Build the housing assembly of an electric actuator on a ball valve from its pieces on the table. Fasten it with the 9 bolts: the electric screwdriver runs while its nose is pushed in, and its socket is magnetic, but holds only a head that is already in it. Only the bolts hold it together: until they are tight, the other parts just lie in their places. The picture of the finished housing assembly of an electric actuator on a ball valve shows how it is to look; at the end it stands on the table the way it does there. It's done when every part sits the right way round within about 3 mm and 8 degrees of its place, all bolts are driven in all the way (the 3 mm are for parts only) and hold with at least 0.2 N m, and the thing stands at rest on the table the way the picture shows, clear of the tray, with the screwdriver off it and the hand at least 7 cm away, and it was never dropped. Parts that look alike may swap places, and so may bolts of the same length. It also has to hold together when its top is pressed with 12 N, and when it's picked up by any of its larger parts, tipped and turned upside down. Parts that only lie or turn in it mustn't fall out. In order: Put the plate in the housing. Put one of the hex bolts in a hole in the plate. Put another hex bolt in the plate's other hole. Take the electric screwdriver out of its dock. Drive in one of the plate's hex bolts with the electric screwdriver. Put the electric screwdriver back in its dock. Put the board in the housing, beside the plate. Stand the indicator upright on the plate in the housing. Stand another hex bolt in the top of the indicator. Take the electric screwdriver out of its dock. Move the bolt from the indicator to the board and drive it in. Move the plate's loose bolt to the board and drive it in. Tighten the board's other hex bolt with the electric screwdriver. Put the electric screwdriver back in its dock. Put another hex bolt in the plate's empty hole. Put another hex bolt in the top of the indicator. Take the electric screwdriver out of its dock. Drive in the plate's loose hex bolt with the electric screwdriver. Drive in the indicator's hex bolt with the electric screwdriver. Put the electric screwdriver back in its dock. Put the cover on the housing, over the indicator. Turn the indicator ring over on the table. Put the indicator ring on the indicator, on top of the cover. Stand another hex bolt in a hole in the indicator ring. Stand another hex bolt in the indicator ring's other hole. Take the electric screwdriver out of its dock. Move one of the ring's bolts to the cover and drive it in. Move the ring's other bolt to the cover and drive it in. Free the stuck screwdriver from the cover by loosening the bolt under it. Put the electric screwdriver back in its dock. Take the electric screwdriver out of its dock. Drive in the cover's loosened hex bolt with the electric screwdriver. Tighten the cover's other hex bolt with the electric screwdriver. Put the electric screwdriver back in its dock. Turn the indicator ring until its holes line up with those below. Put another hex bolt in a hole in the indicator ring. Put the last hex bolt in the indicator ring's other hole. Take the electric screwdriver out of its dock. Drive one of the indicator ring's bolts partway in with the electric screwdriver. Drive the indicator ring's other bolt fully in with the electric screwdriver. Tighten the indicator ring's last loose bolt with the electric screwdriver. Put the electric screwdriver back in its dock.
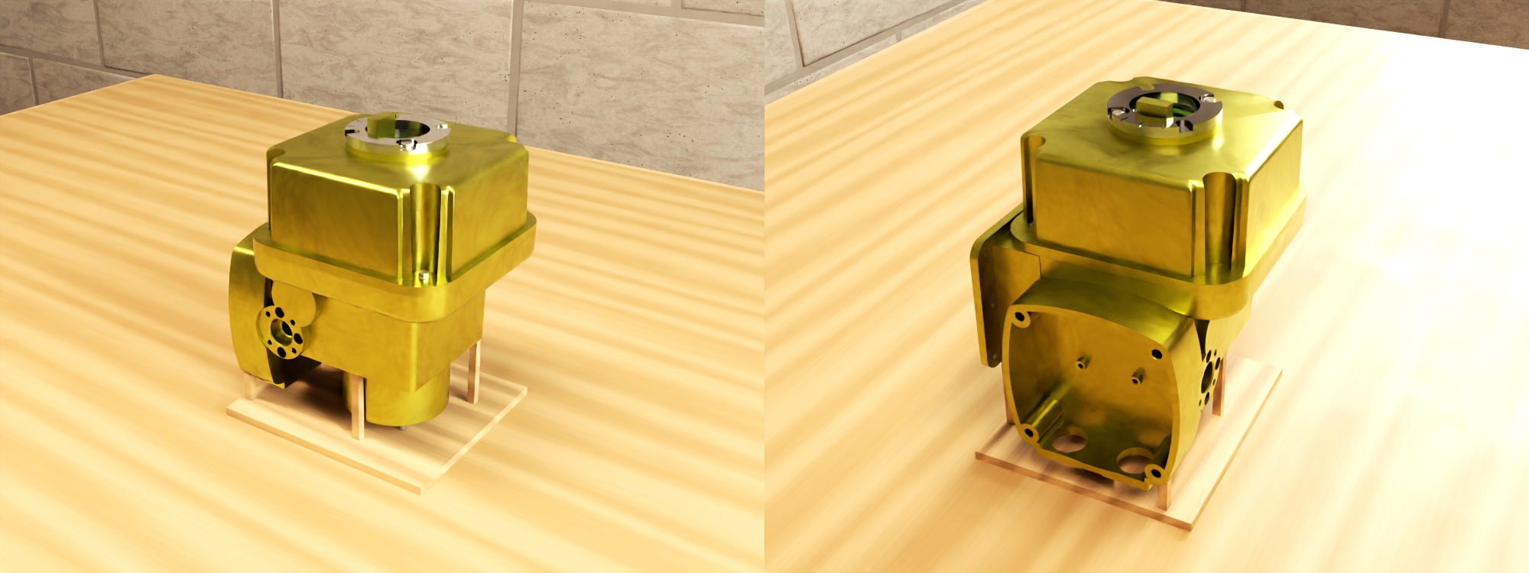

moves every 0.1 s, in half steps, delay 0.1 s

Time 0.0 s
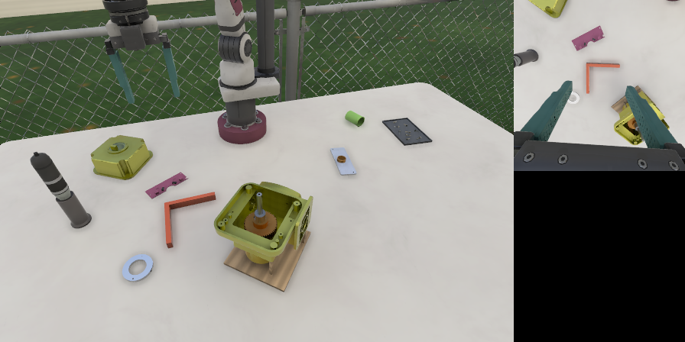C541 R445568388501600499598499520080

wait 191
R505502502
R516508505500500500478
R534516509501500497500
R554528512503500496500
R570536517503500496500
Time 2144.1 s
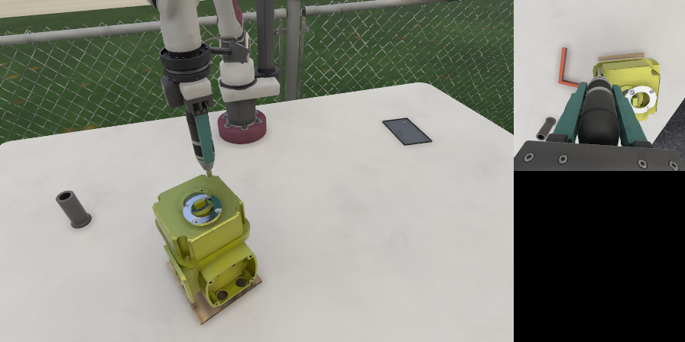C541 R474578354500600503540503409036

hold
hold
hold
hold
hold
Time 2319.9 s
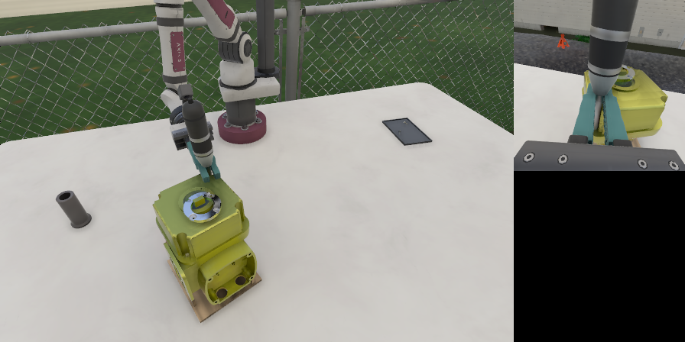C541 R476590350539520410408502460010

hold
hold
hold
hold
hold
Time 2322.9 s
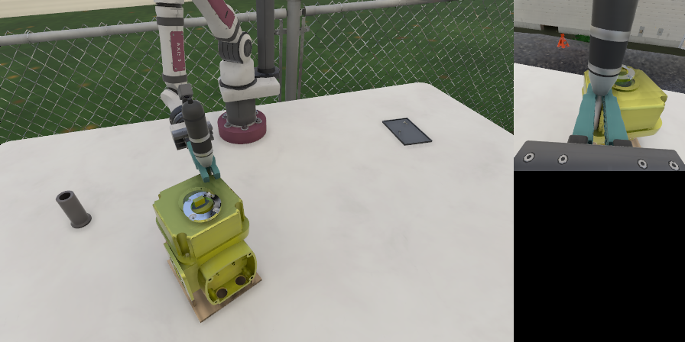C541 R476590350539521410408501461010

hold
hold
hold
hold
hold
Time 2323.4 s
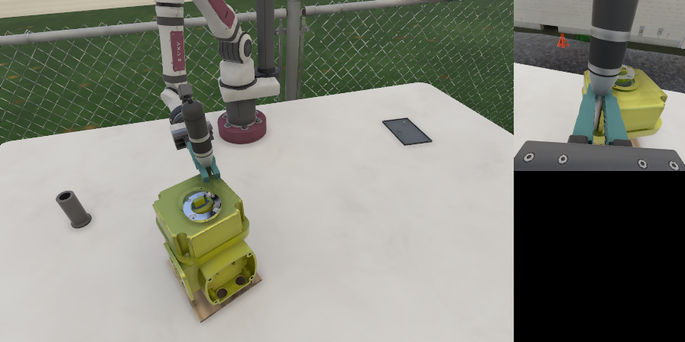C541 R476590350539521410408502460010

hold
hold
hold
hold
hold
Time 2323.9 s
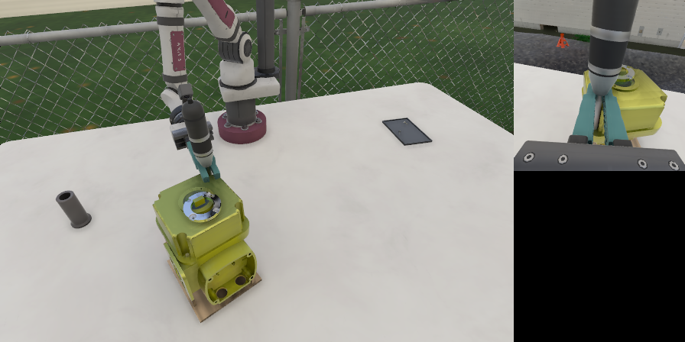C541 R476590350539521410408502460010

hold
R502508499508500507500
hold
R502510499
hold
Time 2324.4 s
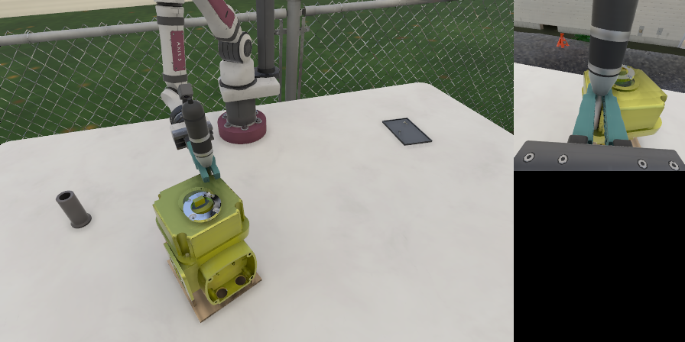C541 R476590350539521410408502461010

hold
hold
hold
hold
hold
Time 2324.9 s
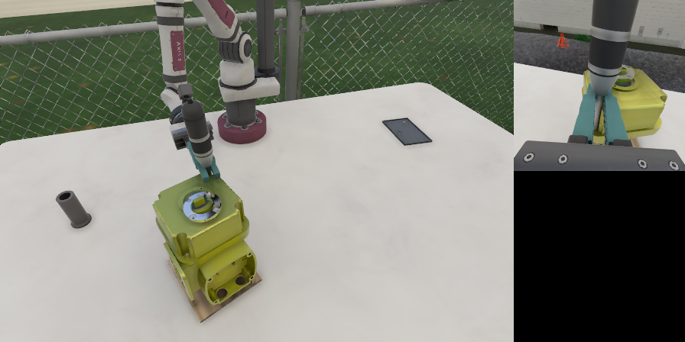C541 R476590350539521410408502461010

hold
hold
hold
hold
hold
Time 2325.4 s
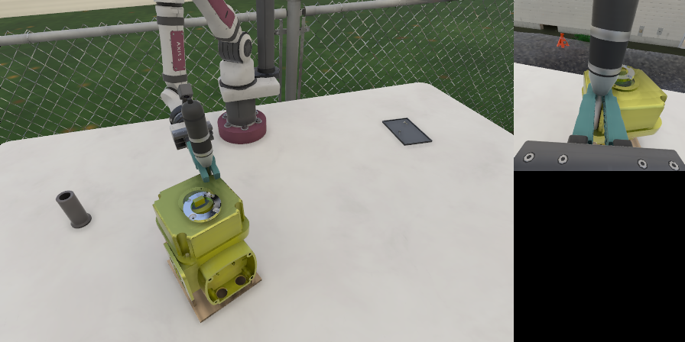C541 R476590350539521410408502461010

hold
hold
hold
hold
hold
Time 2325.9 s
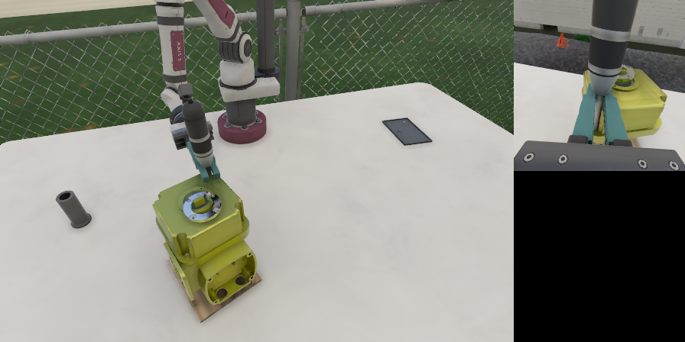C541 R476590350539521410408502461010

hold
hold
hold
hold
R502510499508498507500
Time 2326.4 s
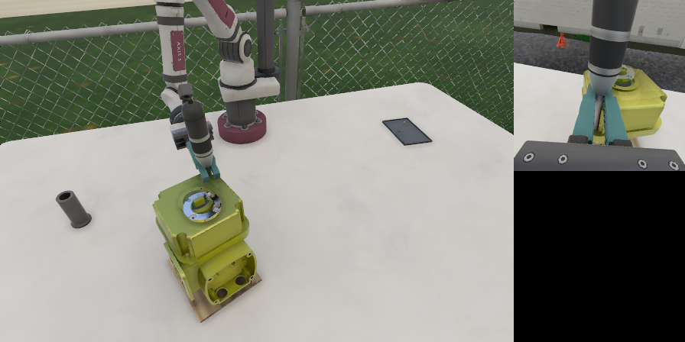C541 R476590350539521410408502461010

hold
hold
hold
hold
hold
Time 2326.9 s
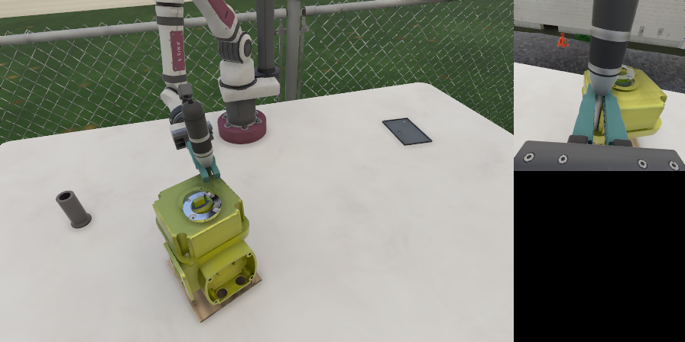C541 R476590350539521411408502460010

hold
hold
hold
hold
R502510499508500507500
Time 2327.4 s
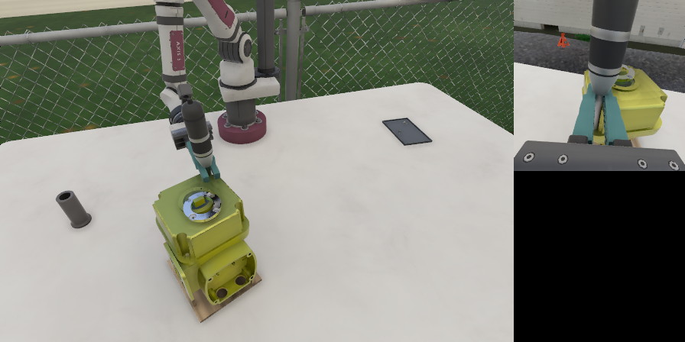C541 R476590350539521411408502460010

hold
hold
hold
hold
hold
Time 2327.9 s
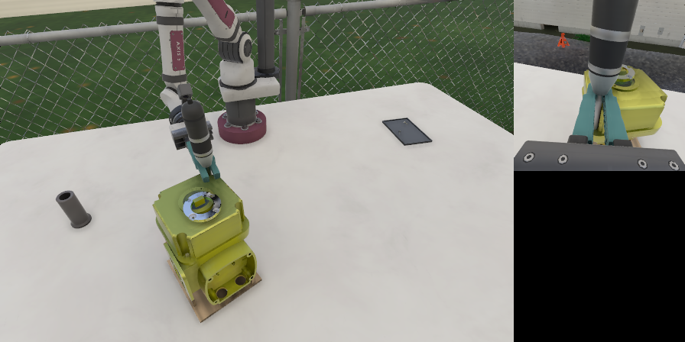C541 R476590350539521410408502460010

hold
hold
hold
hold
hold
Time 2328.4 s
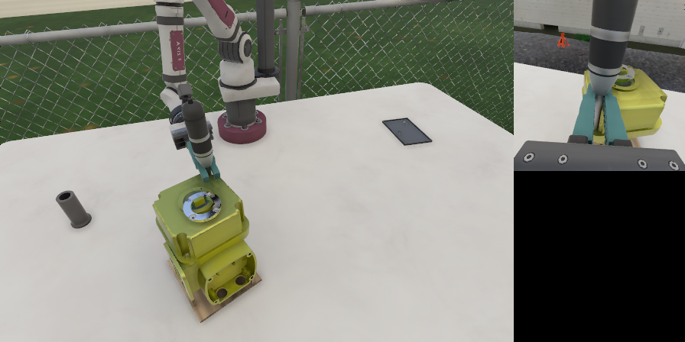C541 R476590350539521411408502460010

hold
hold
hold
hold
hold
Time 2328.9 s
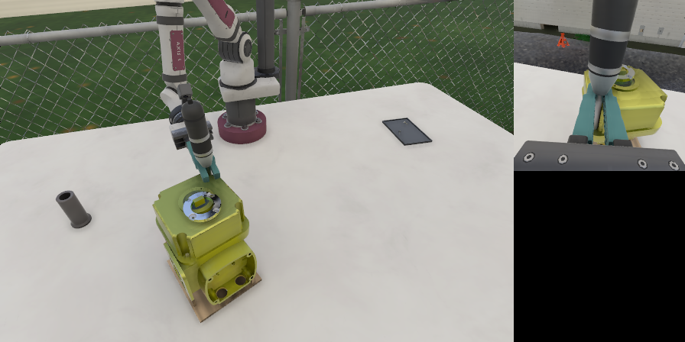C541 R476590350539521410408501460010

hold
hold
hold
hold
hold
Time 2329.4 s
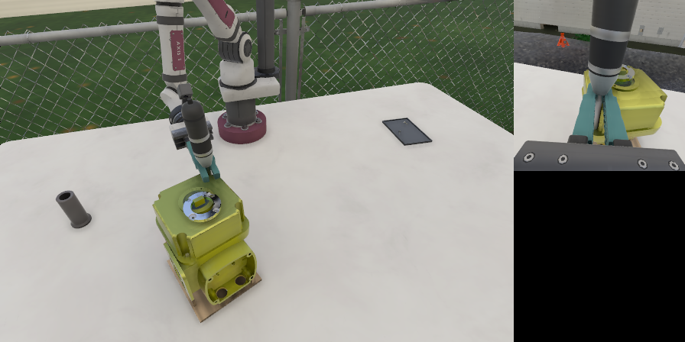C541 R476590350539521410408502460010

hold
hold
hold
R504510498509500509500
R504510498511500508500
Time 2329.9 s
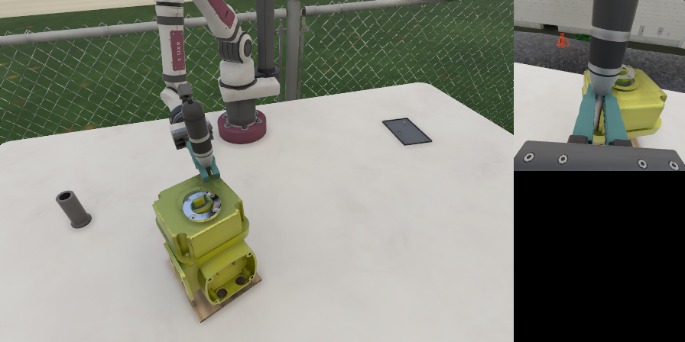C541 R476590350539522410408501461010

R504512498
hold
hold
hold
hold
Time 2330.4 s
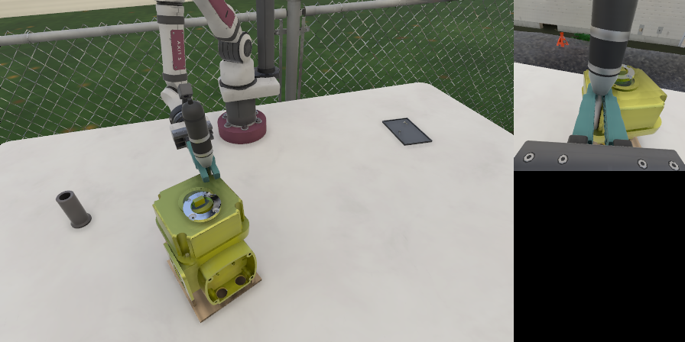C541 R476590350539522410408502461010

hold
hold
hold
hold
hold
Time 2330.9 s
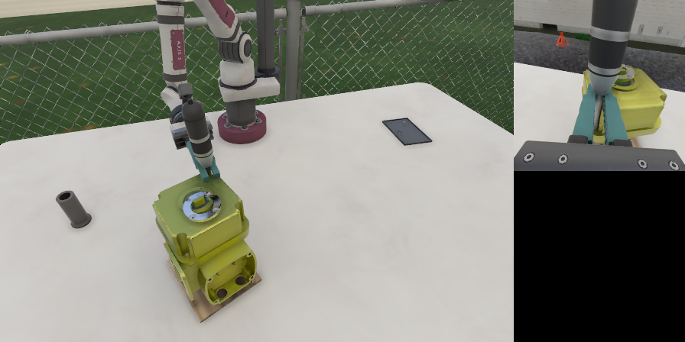C541 R476590350539522410408502461010

hold
hold
hold
hold
hold
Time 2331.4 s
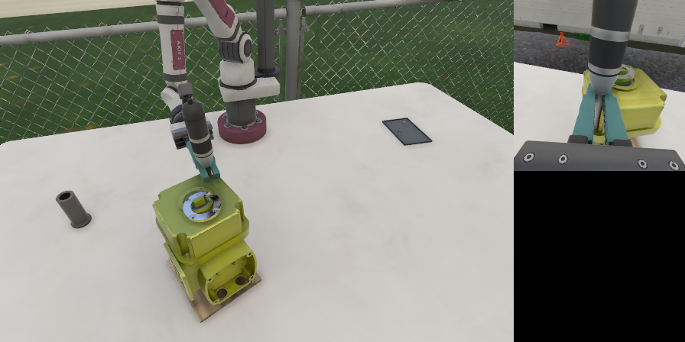C541 R476590350539522410408502461010

hold
hold
hold
hold
hold
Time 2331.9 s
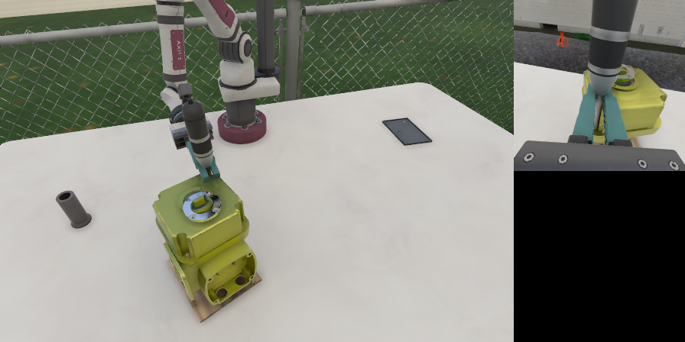C541 R476590350539522410408502461010

hold
hold
hold
hold
hold
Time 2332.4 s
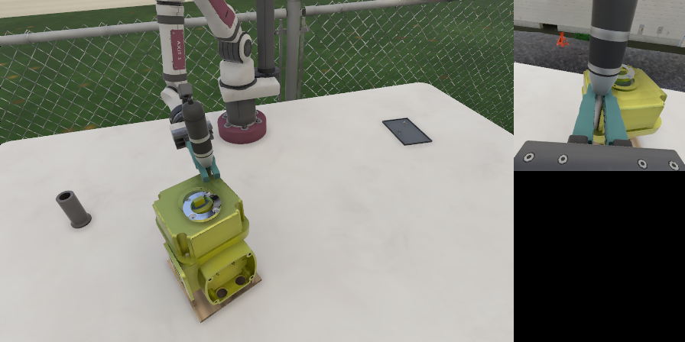C541 R476590350539522410408502461010

hold
hold
hold
hold
hold
